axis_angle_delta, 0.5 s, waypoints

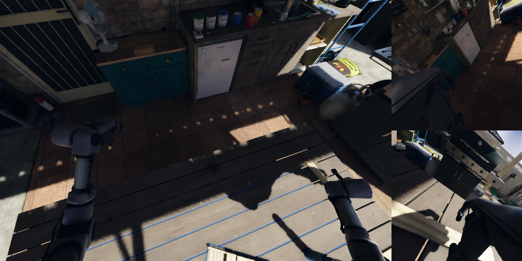R 347 -746 792, 1 1 -100, 25 -97 0, 30, tips 15 16 108, 24 77 110, 5 44 74, -11 40 66, -27 38 60. L 545 385 987, 0 0 -100, -98 17 0, 30, tips 16 -16 108, 24 -78 109, 5 -43 74, -11 -40 66, -27 -38 59. Base. Head 0 60. Camera 227 0 1595, 50 0 -87, 0 -100 0

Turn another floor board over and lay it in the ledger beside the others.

right position: 1.5 0.7 -2.9; rotation: 0.04 0.08 1.00 1.4; gripper: 3.0; thumb: 0.0 0.1 0.0; index: -0.1 -0.1 0.0; middle: 0.0 -0.1 0.0; ring: 0.0 0.0 0.0; little: 0.0 0.0 0.0
left position: 0.0 0.0 0.0; gripper: 3.1; thumb: 0.0 0.0 0.0; index: 0.0 0.0 0.0; middle: 0.0 0.0 -0.1; ring: 0.0 0.0 0.0; little: 0.0 0.0 0.0
base: 0.0 0.0 0.0
